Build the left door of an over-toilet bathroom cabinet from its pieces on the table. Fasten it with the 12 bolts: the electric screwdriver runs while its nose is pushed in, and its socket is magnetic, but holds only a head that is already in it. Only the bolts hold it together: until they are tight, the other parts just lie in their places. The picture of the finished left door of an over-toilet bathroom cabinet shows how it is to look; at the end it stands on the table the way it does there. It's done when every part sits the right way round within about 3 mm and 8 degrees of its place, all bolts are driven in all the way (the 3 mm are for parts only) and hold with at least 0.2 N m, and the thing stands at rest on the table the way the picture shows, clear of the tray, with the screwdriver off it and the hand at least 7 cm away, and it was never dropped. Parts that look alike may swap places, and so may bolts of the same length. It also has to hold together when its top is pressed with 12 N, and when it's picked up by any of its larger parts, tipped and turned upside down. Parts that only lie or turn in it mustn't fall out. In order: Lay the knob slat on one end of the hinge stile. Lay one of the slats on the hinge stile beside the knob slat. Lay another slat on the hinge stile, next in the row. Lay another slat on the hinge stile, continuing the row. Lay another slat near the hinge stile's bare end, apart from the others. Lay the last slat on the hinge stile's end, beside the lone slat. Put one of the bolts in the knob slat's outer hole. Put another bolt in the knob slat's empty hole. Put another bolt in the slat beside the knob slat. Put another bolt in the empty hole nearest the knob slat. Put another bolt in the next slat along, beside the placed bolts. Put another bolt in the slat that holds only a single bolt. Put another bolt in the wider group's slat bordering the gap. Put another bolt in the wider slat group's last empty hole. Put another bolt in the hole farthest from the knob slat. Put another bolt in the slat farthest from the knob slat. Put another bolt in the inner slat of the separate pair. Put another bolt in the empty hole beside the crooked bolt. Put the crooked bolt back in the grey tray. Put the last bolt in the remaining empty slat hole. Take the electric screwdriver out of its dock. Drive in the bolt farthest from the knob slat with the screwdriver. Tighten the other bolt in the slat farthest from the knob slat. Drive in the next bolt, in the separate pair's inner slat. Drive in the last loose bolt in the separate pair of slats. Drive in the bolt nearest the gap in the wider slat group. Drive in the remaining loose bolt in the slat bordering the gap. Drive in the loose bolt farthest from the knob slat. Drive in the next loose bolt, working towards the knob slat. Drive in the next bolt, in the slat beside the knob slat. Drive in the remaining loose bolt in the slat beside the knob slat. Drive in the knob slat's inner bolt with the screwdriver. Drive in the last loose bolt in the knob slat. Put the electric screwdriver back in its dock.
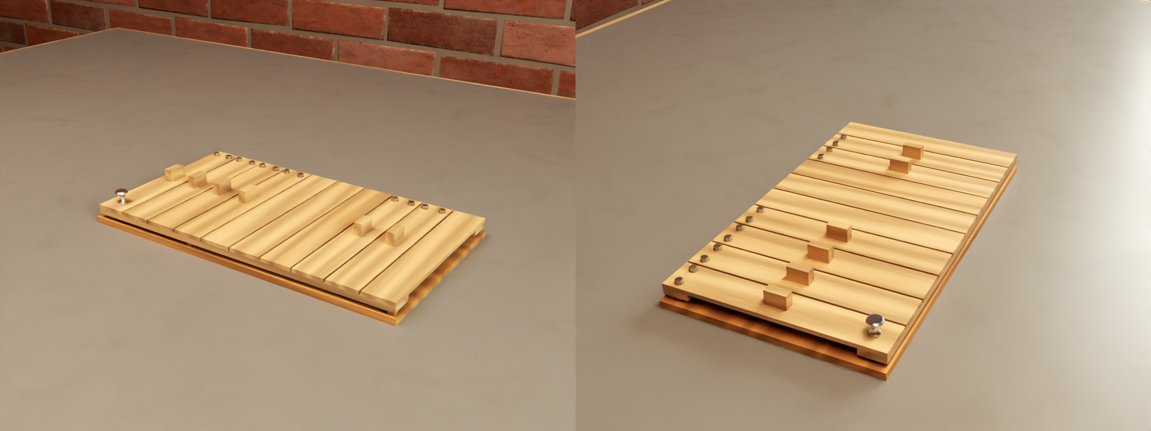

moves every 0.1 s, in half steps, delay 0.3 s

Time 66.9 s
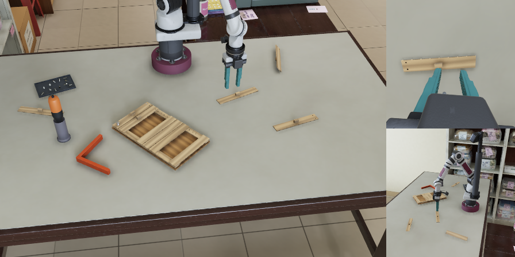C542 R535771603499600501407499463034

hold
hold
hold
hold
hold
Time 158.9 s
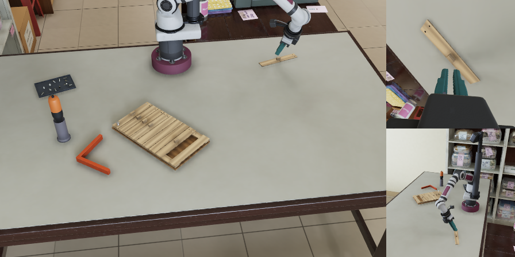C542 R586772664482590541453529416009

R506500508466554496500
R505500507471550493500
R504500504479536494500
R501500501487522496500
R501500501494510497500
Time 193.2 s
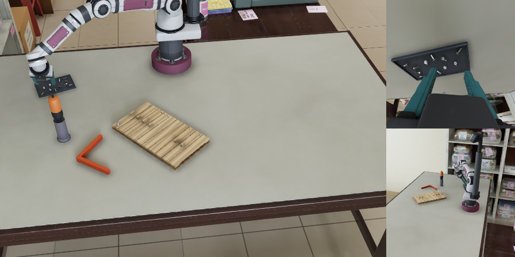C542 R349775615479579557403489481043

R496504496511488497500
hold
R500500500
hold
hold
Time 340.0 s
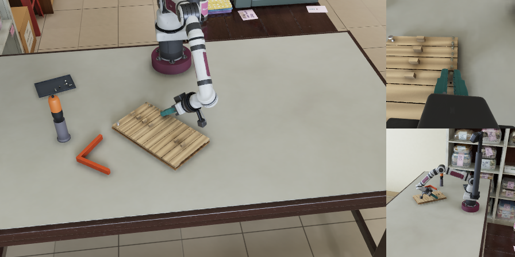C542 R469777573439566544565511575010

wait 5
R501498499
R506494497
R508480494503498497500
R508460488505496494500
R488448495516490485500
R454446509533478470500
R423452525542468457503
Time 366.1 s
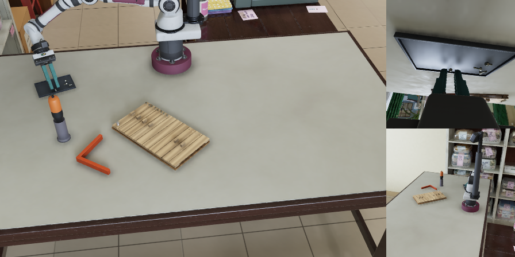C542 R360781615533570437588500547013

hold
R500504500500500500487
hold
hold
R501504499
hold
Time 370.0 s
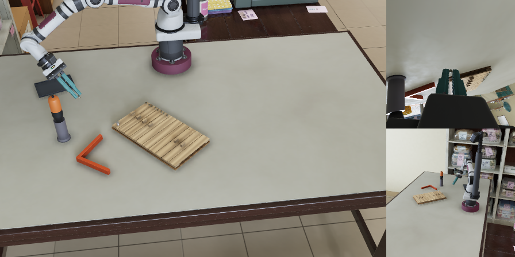C542 R393768585562574473568466565006

R596488461530474509500
R598488465530474511500
R598490470530472517500
R596492472528470523500
R594494475524470527500
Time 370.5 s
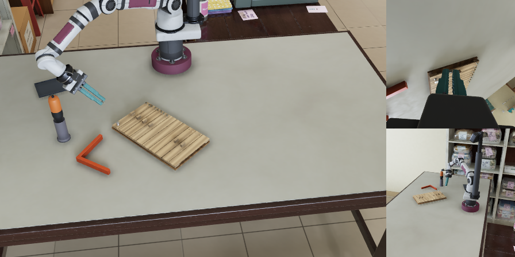C542 R418765574562578510554448566006

R594496475520468532500
R594498475516466536500
R594498472509464541500
R591500469502464542500
R588502467495462541500
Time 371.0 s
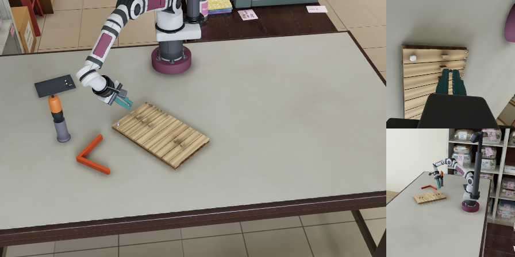C542 R443763566535583544549444567006

R588504464489460539500
R590506461483460536500
R593510461479462532500
R595514462474462528500
R596518463473462524500
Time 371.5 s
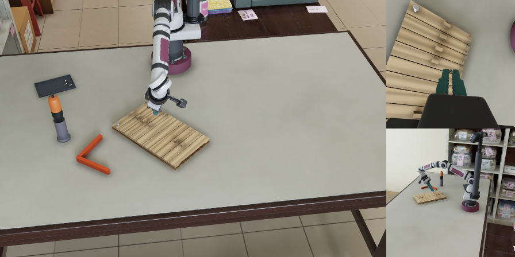C542 R467763558484586548541462583006

R598524465472462518500
R588530469475466512500
R566538479480476506500
R542538487487486502500
R518528495494494500500
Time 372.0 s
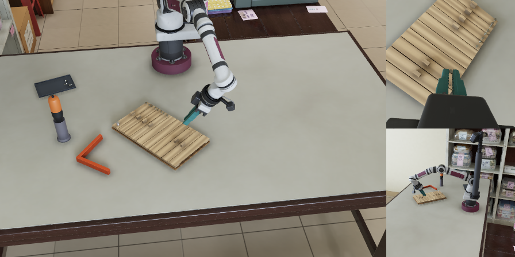C542 R492767548449585516515490598006

R504516498
hold
hold
hold
hold
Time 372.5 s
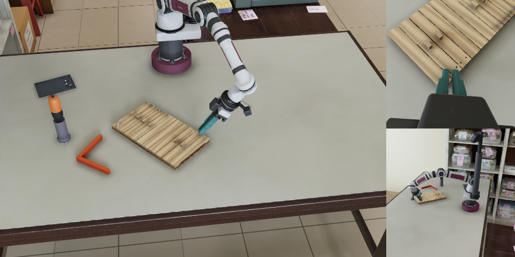C542 R502775545445583501502500600006

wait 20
R500502500
R501504501
R501506501
R501506501
R500506500
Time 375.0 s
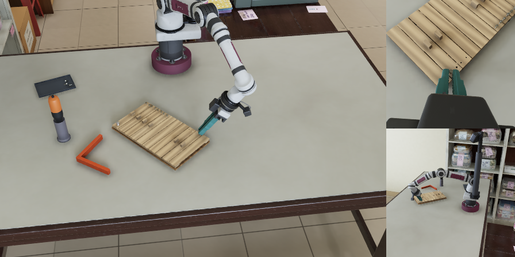C542 R502775545445583501502500600006

R500506500
R500504500
R500502500
R499502499
R497504500
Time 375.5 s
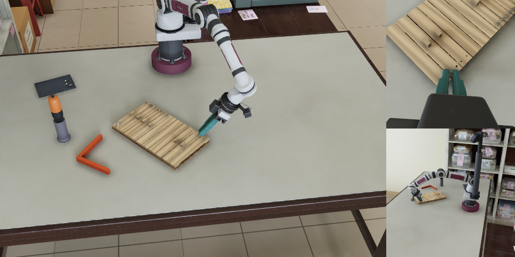C542 R502777545445583501502500600006

hold
hold
R500500500
hold
hold
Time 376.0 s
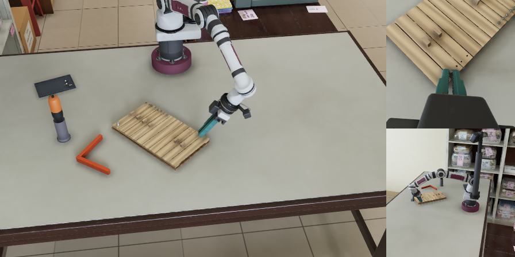C542 R502778545445584501502500600006

hold
hold
hold
hold
hold
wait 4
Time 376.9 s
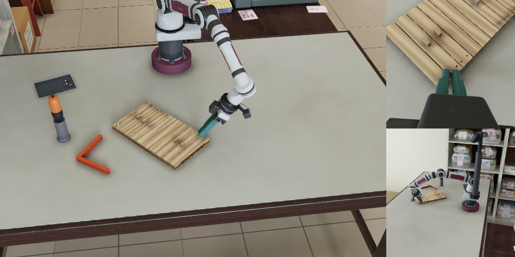C542 R502778545445583501502500600006

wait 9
R500500500500500500515
R500500500500500500504
hold
hold
hold
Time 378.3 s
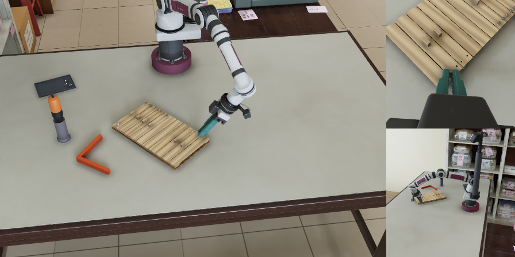C542 R502778545445583501502500600006

hold
hold
hold
hold
hold
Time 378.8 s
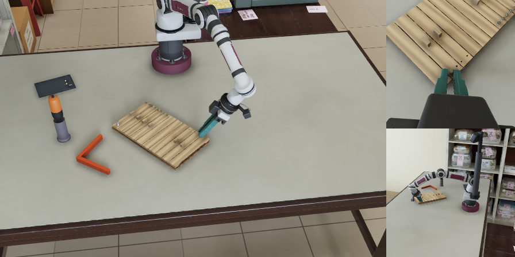C542 R502778545445583501502500600010

hold
hold
hold
hold
hold
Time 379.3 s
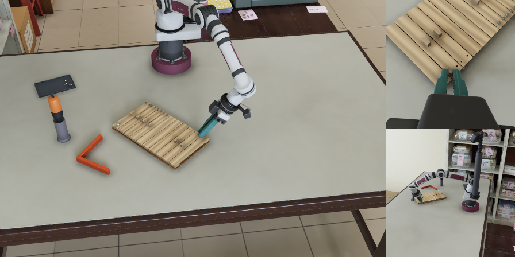C542 R502778545445583501502500600010

hold
hold
hold
hold
hold
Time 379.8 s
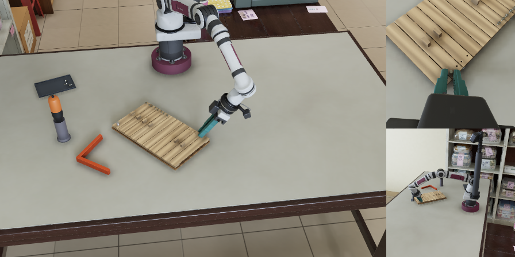C542 R502778545445583501502500600010

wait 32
R501498501
R506494500
R503484497
R494470495504500498500
R473464491507500495500
R437472489511502491500
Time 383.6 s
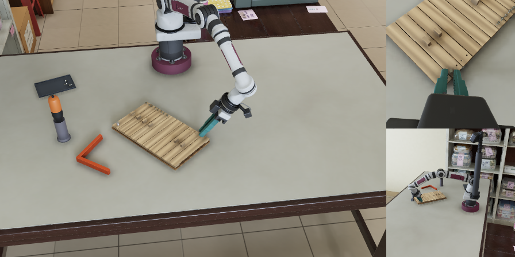C542 R503777545445583501502500600010

R407482488512504490500
R396488495514504488500
R395492499511502488500
R394494503509502487500
R394496509508502488500
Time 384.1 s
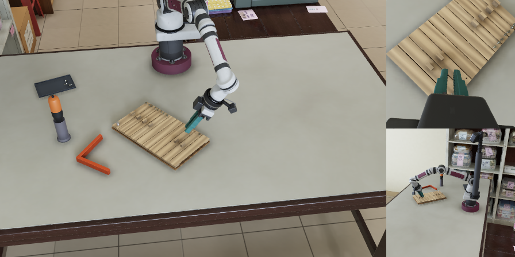C542 R488770542451587509504492600010

R393498513508502488500
R395500517508502488500
R396500521505500488500
R398502526505500488500
R399502530504500487500
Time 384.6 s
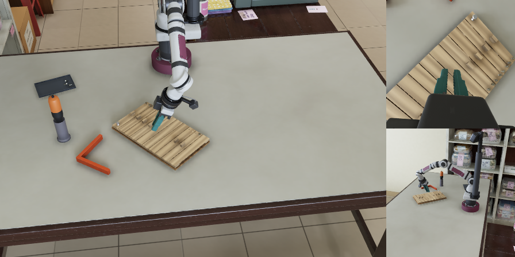C542 R460769544463591517504483598010

R400502535502502489500
R401502540502502489500
R404504545502500489500
R407504551500500489500
R409504555498500490500
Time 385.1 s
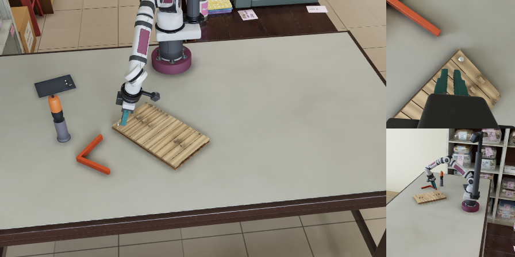C542 R433769553475595520503480598010

R413504559498500490500
R416504562498500490500
R418506566498500490500
R419504567497498492500
R422504573495498493500
